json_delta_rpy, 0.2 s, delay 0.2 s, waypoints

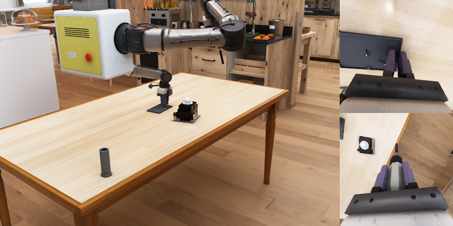R 506 -330 489, 42 0 -91, 52 -82 24, 30. L 624 101 23, 0 5 -100, 100 0 0, 11. Base. Camera -1072 -1215 733, 75 57 -34, 59 -80 -3

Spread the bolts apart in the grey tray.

{"right": {"position": {"x": 0.0, "y": -0.1, "z": 1.0}, "rotation": {"roll": 0.2, "pitch": 0.5, "yaw": 0.0}, "grip": 0.00}, "left": {"position": {"x": 1.1, "y": -1.5, "z": -5.6}, "rotation": {"roll": 0.4, "pitch": 0.3, "yaw": 0.4}}}
